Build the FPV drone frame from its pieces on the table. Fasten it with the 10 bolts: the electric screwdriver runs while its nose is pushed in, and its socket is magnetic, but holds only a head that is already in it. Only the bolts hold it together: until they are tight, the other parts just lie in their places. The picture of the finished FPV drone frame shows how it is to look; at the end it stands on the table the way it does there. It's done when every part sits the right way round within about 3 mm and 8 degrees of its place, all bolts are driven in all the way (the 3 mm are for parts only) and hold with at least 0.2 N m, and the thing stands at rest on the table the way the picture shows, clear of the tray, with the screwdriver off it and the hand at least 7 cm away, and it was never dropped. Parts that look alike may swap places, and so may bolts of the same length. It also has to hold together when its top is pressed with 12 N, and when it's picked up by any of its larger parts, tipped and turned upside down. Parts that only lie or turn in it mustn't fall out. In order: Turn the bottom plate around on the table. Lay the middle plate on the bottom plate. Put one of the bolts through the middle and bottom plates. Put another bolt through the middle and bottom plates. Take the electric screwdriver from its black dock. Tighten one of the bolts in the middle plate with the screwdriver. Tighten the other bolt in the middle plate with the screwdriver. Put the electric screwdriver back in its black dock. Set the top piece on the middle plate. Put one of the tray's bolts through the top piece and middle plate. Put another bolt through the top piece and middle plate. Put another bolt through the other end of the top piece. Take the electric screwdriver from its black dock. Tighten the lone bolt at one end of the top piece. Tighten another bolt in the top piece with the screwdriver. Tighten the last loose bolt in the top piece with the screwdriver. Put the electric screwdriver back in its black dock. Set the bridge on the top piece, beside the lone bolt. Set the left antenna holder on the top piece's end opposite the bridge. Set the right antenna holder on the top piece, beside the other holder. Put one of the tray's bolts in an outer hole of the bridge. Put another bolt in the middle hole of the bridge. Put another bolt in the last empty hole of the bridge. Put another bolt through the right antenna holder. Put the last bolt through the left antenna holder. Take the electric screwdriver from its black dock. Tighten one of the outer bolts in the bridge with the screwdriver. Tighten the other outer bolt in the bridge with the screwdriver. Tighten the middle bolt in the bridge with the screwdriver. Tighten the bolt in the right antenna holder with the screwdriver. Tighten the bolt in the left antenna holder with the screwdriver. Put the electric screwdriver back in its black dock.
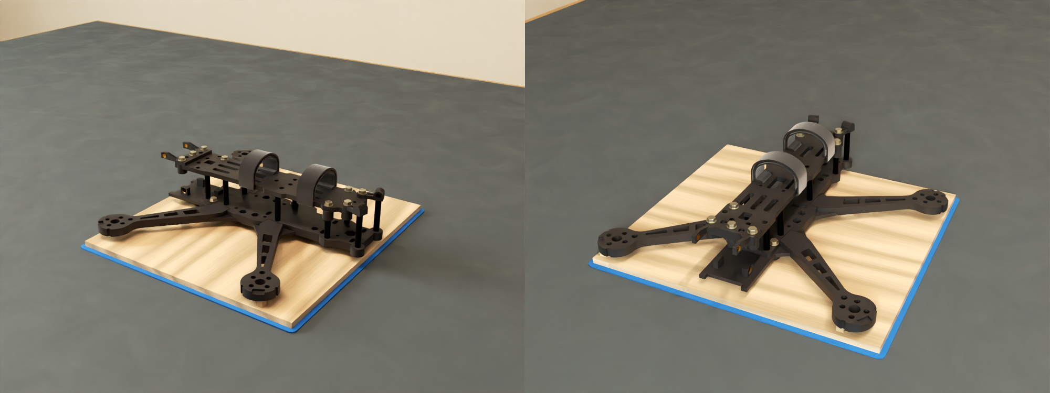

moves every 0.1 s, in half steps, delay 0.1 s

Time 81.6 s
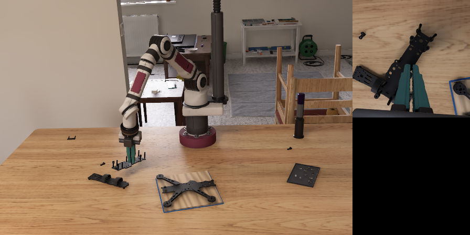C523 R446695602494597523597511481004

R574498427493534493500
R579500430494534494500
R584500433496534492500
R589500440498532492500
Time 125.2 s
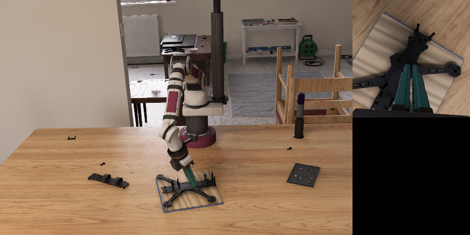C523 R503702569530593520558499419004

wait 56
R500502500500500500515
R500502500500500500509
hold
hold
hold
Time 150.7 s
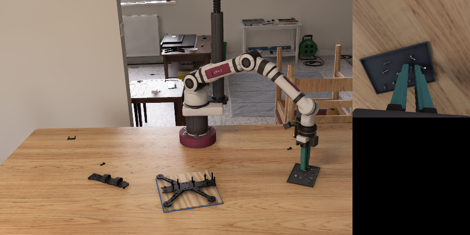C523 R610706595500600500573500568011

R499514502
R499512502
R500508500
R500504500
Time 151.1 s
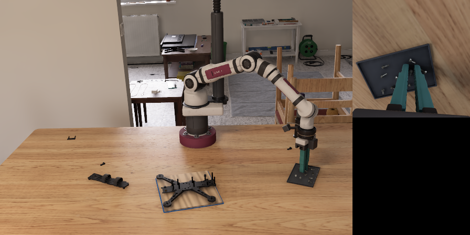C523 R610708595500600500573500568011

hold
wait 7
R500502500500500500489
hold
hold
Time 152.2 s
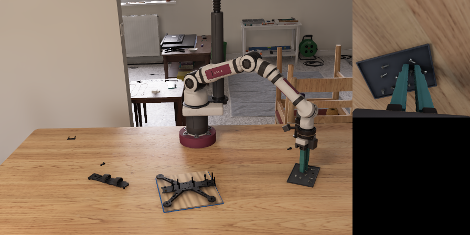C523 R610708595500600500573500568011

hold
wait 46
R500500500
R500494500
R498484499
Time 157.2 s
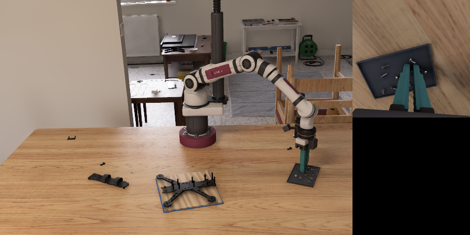C523 R610708595500600500573500568006

R497468498503502499500
R490456493506506499500
R477452484509514497500
R461456476513526495500
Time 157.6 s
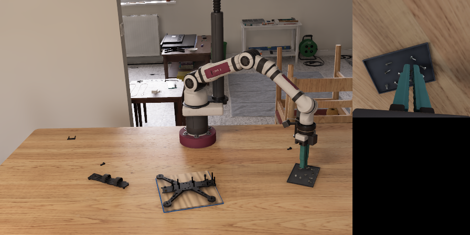C523 R609701594501600502575497566006

R440468467521538490500
R424478458528548487500
R414486456533554484500
R410490458534558482500
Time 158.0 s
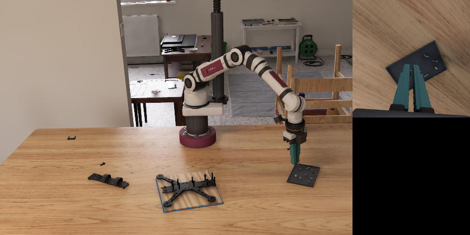C523 R595694587513598517590481539006

R406494461533562479500
R404494464533562479500
R401492467533564476500
R401492472532566474500
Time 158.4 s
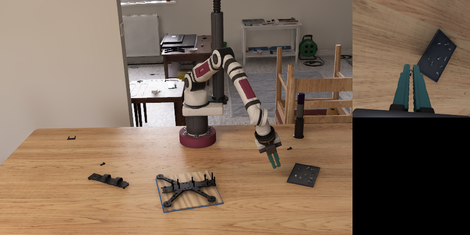C523 R575692578539587528592462490006

R401492474533566472500
R403494480532566471500
R402494484530568470500
R404492488530568470500
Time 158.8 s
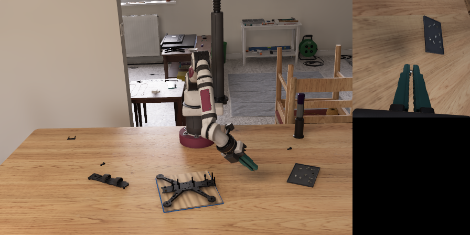C523 R554691573570569519563452439006

R406492492530568467500
R410492494528568466500
R411492500525568466500
R410490504525570466500
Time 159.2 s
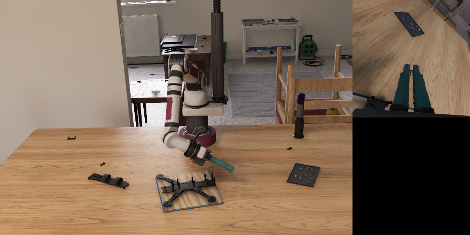C523 R533689572587547490512459410006

R411492507525570466500
R412494508524570468500
R417496512521568469500
R423498513519564472500
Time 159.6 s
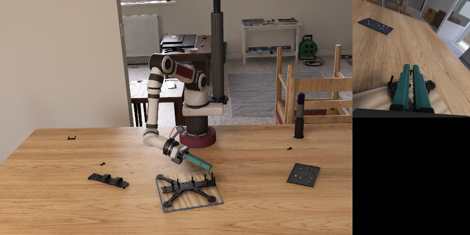C523 R514687573581531451456478413006

R438506513515552478500
R453514512510538485500
R474524506506522492500
R488532504505512496500
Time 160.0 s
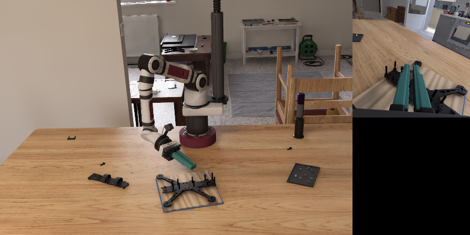C523 R502688576565526429428494431006

R496532502503504499500
R500528500
R500520500
R500514500
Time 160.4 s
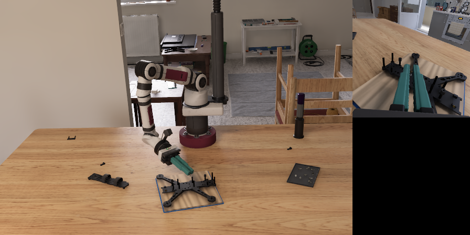C523 R500695577562525426424496435006

hold
hold
hold
hold
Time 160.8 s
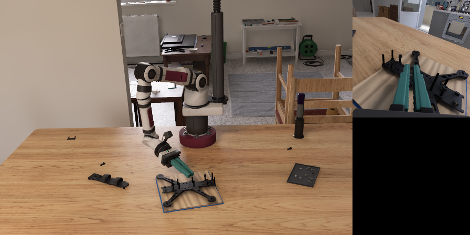C523 R500696577562526426424496435006

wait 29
R502500501
R502502501499500497500
R502504501499500494500
R502508501
R500510500
R500510500
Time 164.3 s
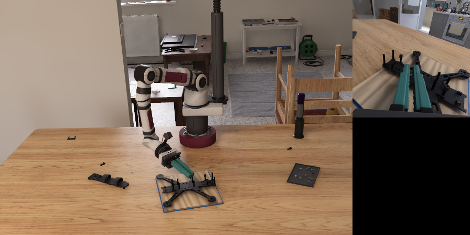C523 R500697577563524426424498435006

R500510500
R500510500
R500508500
R500506500
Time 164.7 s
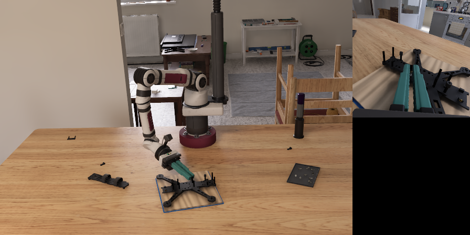C523 R500700577563524426424498435006

R500506500
hold
R500504500
hold
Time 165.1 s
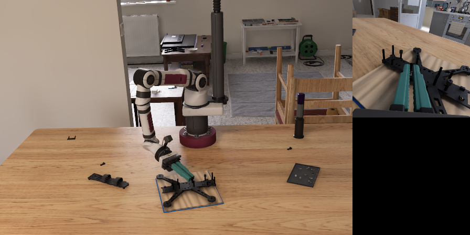C523 R500701577563524426424498435006

hold
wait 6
R499502502
R501504503
R500506500
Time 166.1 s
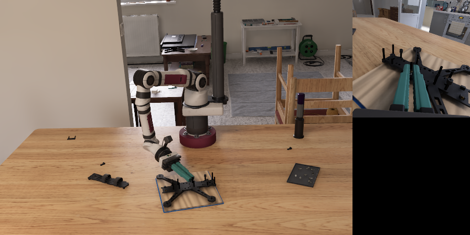C523 R500701577563524426424498435006

R500504500500500500514
R500502500500500500504
R500496500
R500492500
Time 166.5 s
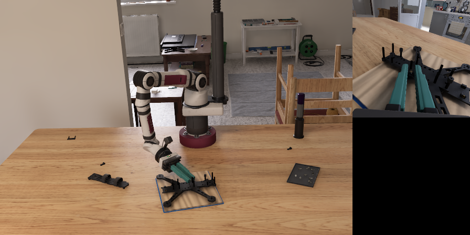C523 R500701577563524426424498435020

R500482500
R500470500
R500466500
R500472500
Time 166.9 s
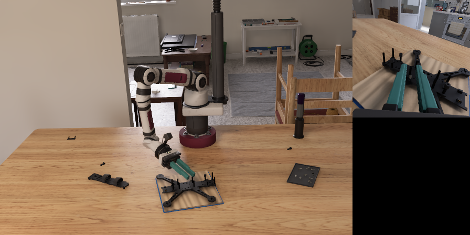C523 R500697577562524426424497435011

R500482500
hold
hold
R501500498
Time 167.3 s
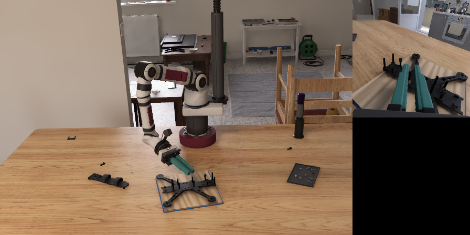C523 R500694577562524426424498435010

hold
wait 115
R500494500
R502486501
R508478498499492502500
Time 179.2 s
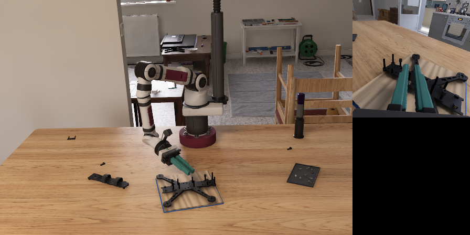C523 R500693577563524426424498435010

R518472491494484506500
R537474484486468510500
R556480482481454514500
R571490478477440520500
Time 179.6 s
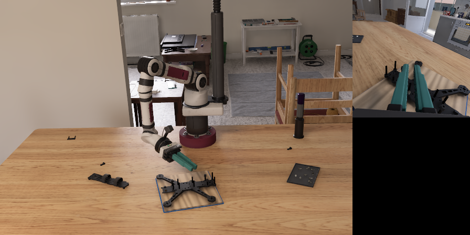C523 R505688575570523433433491427010

R580500474470430526500
R585504478468426529500
R586504481467426531500
R587506482464426531500
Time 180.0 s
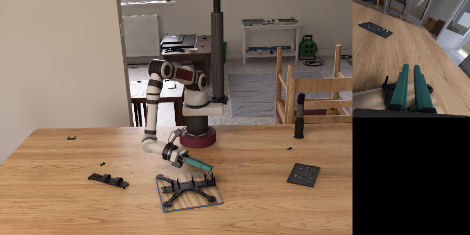C523 R523687569591530473485464408010

R588508484464428531500
R588506487464428531500
R591504487464428531500
R596504490463430533500
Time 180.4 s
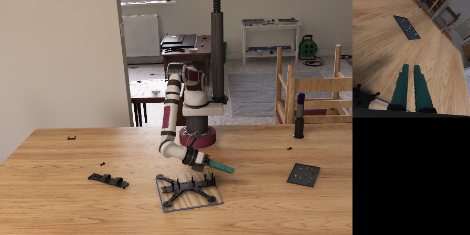C523 R542688566586550513543445428010

R600504495462432532500
R603504497460432531500
R604506500460432531500
R606506504460436531500
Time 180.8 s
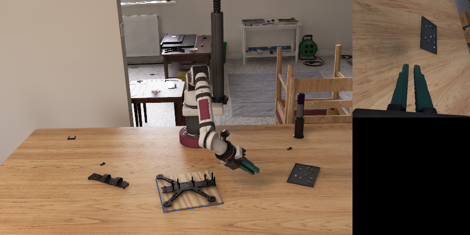C523 R564689565558574533582447476010

R607504510461438529500
R609504513460440526500
R610506516459444525500
R607508520460448524500
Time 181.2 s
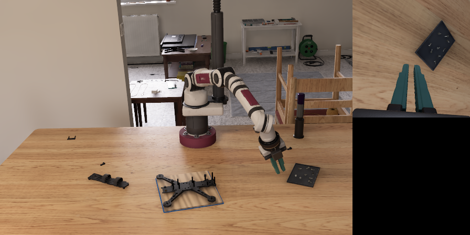C523 R583690567528591530591464523010

R604508522461452522500
R590516520466460518500
R573528518472468513500
R548538511481480507500
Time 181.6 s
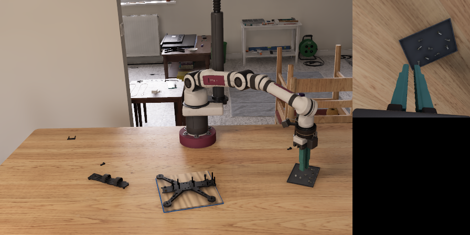C523 R606693572503600507578493562010

R527542504489490502500
R512536501
R503526499
R501514498500500500500
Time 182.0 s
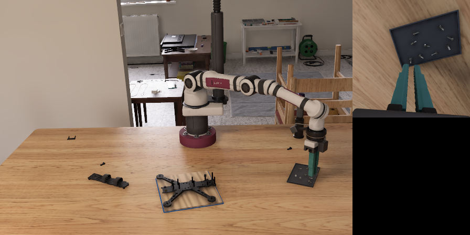C523 R612701573500600501573500568010

hold
R500502500
hold
hold
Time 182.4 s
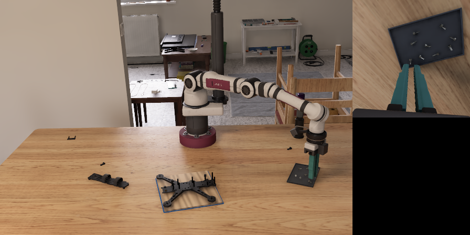C523 R612702573500600501573500568010

hold
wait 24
R499502502
R495506504
R491510506
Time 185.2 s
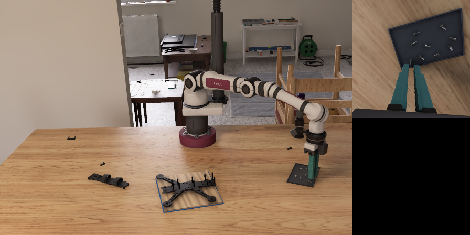C523 R611702573500600501573500568010

R486514510500498500500
R485516512
R489516509
R496514507
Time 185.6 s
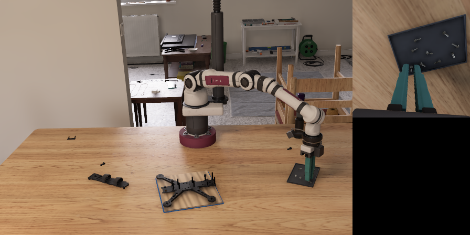C523 R609705575500600501573499569010

R499512502
R500512500
R500510500
R500506500498500499490
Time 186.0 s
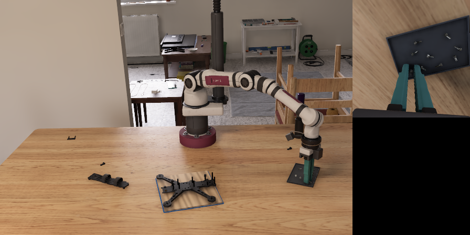C523 R608708575500600501573500569010

hold
R500504500500500500500
hold
hold
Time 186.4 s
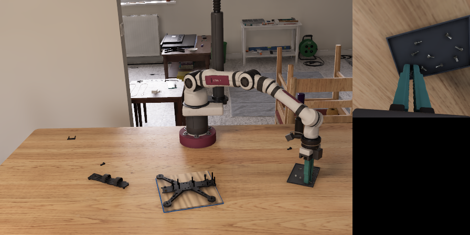C523 R608708575500600500573500569006

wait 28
R499500502
R499492502
R495480497502504501500
R484470492504510501500
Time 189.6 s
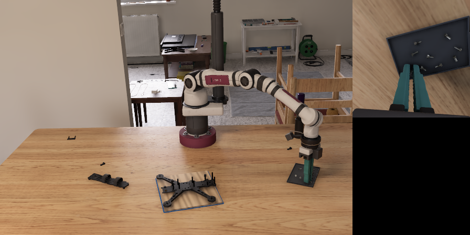C523 R608707575500600500573500569006

R467468485508518498500
R445470475514528497500
R426476467518538498500
R411486464521546497500
